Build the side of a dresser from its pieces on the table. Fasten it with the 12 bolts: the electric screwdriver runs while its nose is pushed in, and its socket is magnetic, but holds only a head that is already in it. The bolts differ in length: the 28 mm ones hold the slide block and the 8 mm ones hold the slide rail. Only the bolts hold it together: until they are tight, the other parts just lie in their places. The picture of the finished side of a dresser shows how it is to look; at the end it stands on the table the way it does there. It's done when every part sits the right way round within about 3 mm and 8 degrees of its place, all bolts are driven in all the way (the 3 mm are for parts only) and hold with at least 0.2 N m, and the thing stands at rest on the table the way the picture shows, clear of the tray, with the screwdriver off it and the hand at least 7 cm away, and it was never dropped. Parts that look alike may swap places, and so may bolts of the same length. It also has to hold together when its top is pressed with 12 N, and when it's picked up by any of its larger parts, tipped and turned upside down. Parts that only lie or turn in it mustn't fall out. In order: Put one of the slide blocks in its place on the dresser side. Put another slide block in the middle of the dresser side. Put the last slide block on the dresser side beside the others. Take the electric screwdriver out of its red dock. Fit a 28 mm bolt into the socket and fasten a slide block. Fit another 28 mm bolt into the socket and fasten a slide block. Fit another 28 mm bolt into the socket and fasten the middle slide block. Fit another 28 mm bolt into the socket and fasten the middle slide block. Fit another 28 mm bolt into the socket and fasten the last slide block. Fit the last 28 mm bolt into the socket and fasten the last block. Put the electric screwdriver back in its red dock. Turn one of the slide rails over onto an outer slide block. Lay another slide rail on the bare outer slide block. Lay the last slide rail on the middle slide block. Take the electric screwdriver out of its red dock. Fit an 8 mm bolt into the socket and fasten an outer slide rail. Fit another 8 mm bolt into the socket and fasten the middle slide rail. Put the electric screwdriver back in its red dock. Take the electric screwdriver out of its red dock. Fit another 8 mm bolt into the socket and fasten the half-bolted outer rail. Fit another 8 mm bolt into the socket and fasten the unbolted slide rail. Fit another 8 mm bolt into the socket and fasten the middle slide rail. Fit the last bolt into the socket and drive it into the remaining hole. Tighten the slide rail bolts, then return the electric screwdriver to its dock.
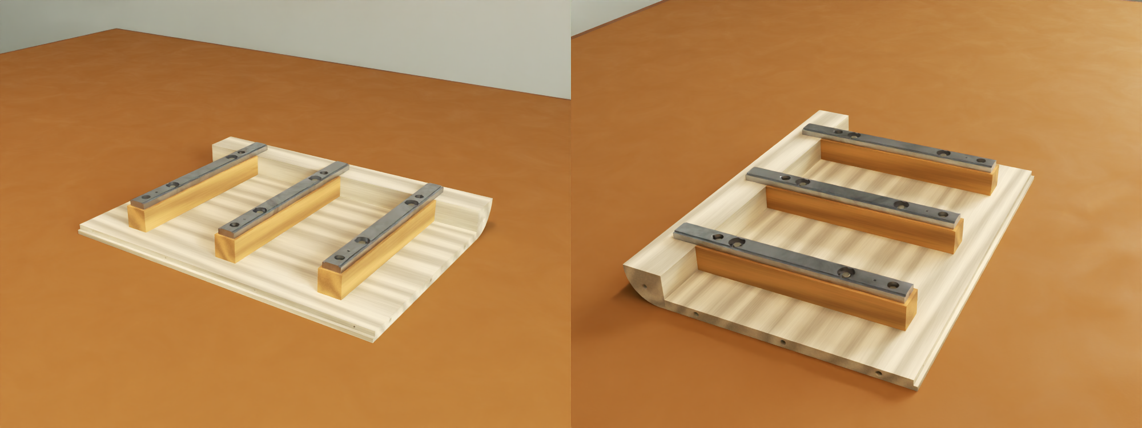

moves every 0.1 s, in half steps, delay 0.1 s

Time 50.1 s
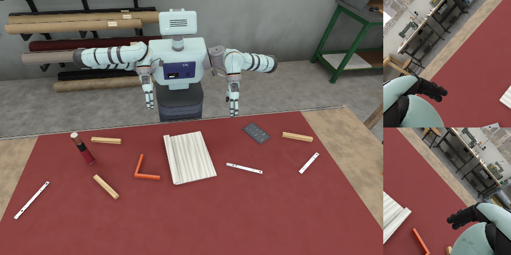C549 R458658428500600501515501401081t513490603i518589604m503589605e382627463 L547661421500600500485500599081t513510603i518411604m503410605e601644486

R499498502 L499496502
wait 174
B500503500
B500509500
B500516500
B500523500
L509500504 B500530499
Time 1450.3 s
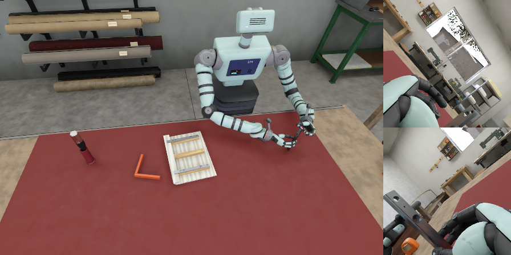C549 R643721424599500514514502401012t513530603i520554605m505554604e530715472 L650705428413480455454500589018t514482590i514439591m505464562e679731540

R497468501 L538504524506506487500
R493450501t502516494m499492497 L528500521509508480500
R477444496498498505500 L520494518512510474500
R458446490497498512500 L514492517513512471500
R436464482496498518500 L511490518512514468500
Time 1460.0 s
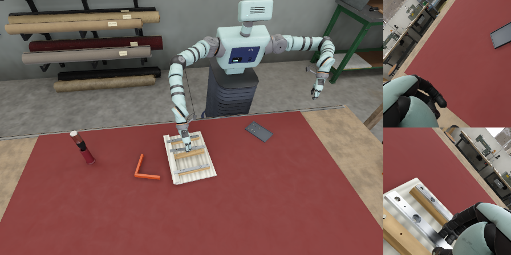C549 R500728413501600497523496403011t513530603i519554605m505554604e485657505 L686704494500600500521500598018t514482590i514439591m505464562e723665584

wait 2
R498502504
R498508505
R498512504499496497500
R498518504500494496500
R498522504498494495500
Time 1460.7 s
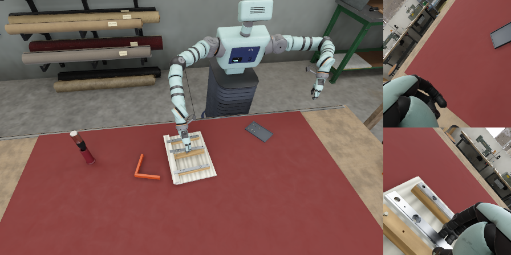C549 R499731413502600496524496403011t513530603i519554605m505554604e485659505 L687704494500600500521500598018t514482590i514439591m505464562e723665584

R498524504498494495500
R500518504500496496500
R500508504
R499500502
R499498502498500499500
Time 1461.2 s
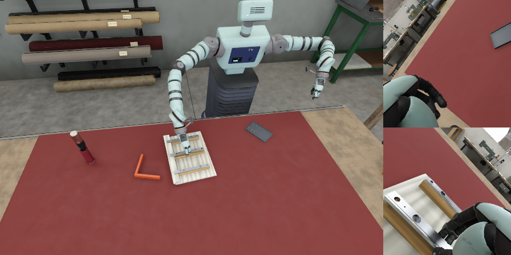C549 R499737413506600496528495404011t513530603i519554605m505554604e484666505 L686704494500600500521500598018t514482590i514439591m505464562e723665584

hold
hold
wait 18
Ri500492498
hold
hold
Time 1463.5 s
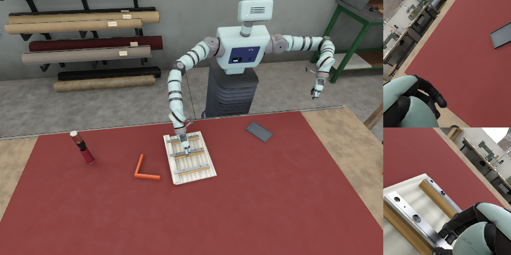C549 R499737413506600496528494404011t513530603i519554605m505554604e484666505 L686704494500600500521500598018t514482590i514439591m505464562e723665584

hold
R499496502501502498500
hold
hold
R501496503t501512495i499494498m500493497
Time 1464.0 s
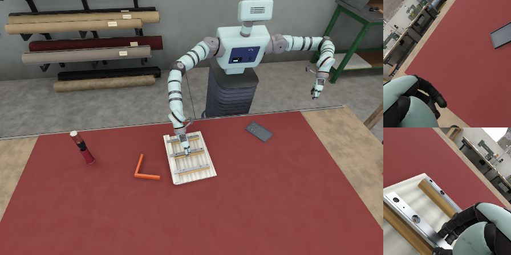C549 R499737413507600496527494404011t513530603i520554606m505554604e484667505 L686704494500600500521500598018t514482590i514439591m505464562e723665584

Rt500505498i500498499m500497499
Rt500499500i500501500m500501500
Rt500499500
Rt500499500i500502500m500502500
R501496503t500498500i500503500m500502500
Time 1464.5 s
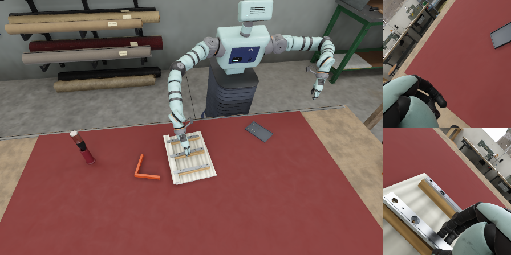C549 R499737413507600496527494404015t513528603i520555606m506555605e484667505 L686704494500600500521500598018t514482590i514439591m505464562e723665584

Rm500502500
hold
Rt500498500m500499500
Rt500496501m500499500
Rt500496501m500500501
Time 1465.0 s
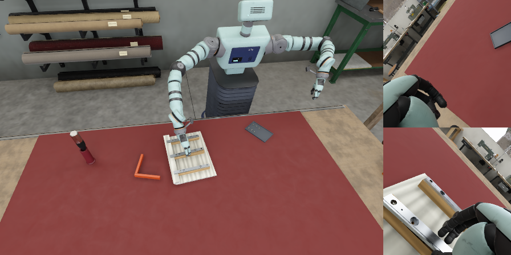C549 R499737413507600496527494404019t513526603i520558606m506557605e484667505 L686704494500600500521500598018t514482590i514439591m505464562e723665584

hold
Rm500501500
Rt500499501
hold
Rt500499500
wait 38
R501496503501500503500
R501496503504502506500
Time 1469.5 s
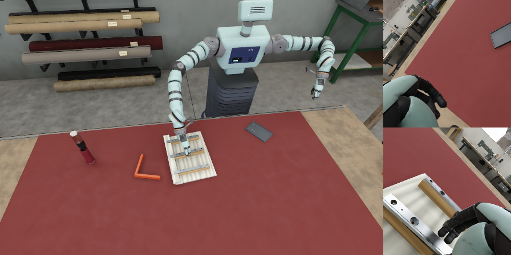C549 R499737413507600496527494404024t512521604i520558606m506558605e484667505 L686704494500600500521500598018t514482590i514439591m505464562e723665584

R502496505506502507500
R504496506505502509500
R504496506503502508500
R500496504
hold
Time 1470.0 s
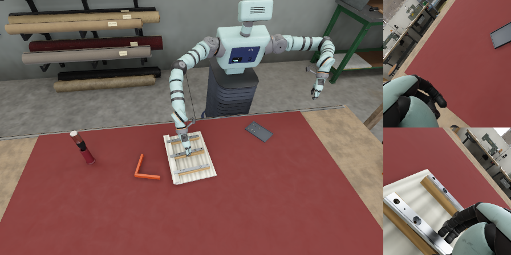C549 R499737414500600500526500403024t512521604i520558606m506558605e486663503 L687704494500600500521500598018t514482590i514439591m505464562e723665584

R501496503
R502496501
R503498497
R502498495
R501496494
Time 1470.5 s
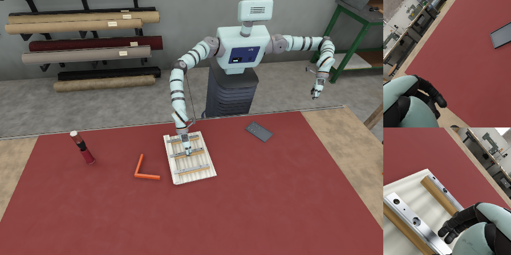C549 R500737413500600500526500403024t512521604i520558606m506558605e487664503 L686704494500600500521500598018t514482590i514439591m505464562e723665584

R502496496
R501496498
R501496498
R499494497
hold
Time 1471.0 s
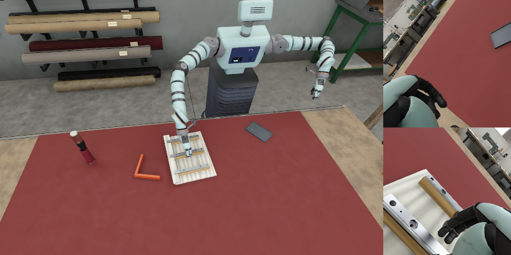C549 R500737411500600500526500403025t512521604i520558606m506558605e489665502 L686704494500600500521500598018t514482590i514439591m505464562e723665584

hold
hold
R499496506
R498498510
hold
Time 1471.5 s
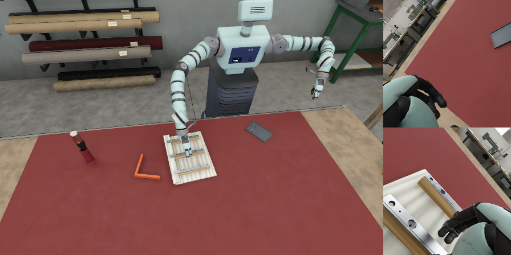C549 R500737411500600500526500403025t512521604i520558606m506558605e489665502 L687704494500600500521500598018t514482590i514439591m505464562e723665584

R498496505
hold
hold
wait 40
R500488504t500495500i500505500m500505500
R500472504e503480497
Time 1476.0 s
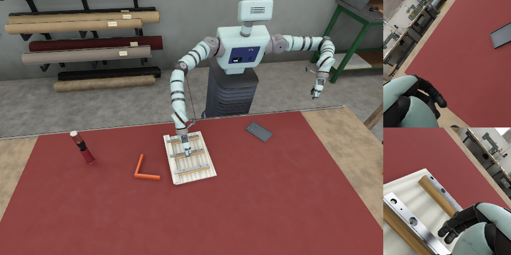C549 R499737412500600500526500403025t512521604i520558606m506558605e488665502 L687704494500600500521500598018t514482590i514439591m505464562e723665584

R498462504
R499458502
R500468500502500501500
R500482500
hold
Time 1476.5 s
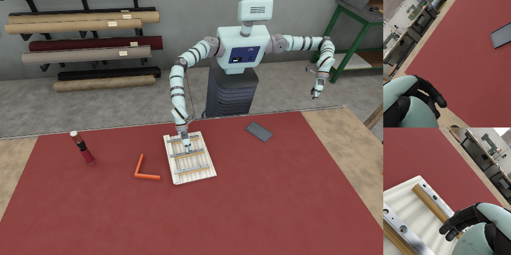C549 R499729412500600500526500403034t512516604i520563606m506563605e487659503 L687704494500600500521500598018t514482590i514439591m505464562e723665584

hold
hold
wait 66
R500494504
R500482504
R503468508
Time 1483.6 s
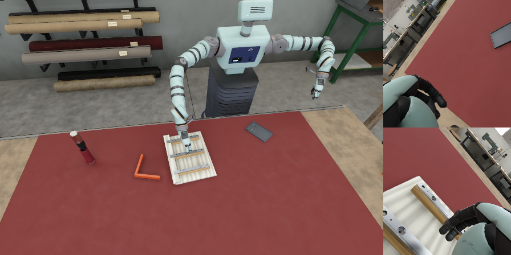C549 R499728412500600501526501403034t512516604i520563606m506563605e487659503 L686704494500600500521500598018t514482590i514439591m505464562e723665584

R511450525500498500500
R518436543500494500500
R520430564500492500500
R518430576500492500500
R517430578501492498500
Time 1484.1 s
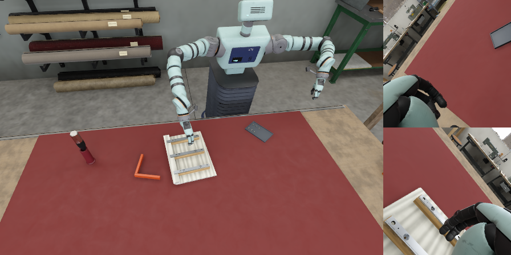C549 R503713422499600500530500405034t512516604i520563606m506563605e478644514 L687704494500600500521500598018t514482590i514439591m505464562e723665584

R519432579501490498500e465460559
R524434579503490499500
R529432577503490499500
R530432575503490499500
R529432572503490499500
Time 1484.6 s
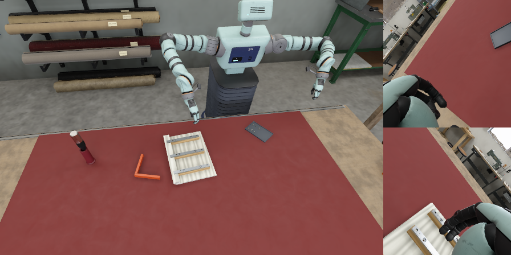C549 R509697441500600499537499407034t512516604i520563606m506563605e470637528 L686704494500600500521500598018t514482590i514439591m505464562e723665584

R528432574502490501500
R526432578502490501500
R524438572503492499500
R524446563503492499500
R518460548
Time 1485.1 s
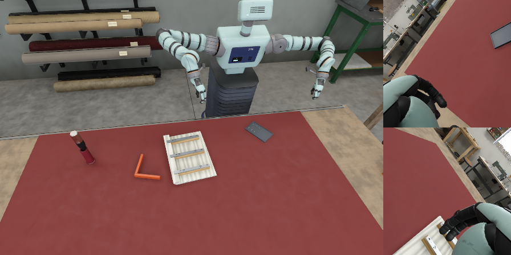C549 R516680460499600499545499410034t512516604i520563606m506563605e463637542 L687704494500600500521500598018t514482590i514439591m505464562e723665584

R511476534502496501500
R505488518
R501494507
hold
R499496502
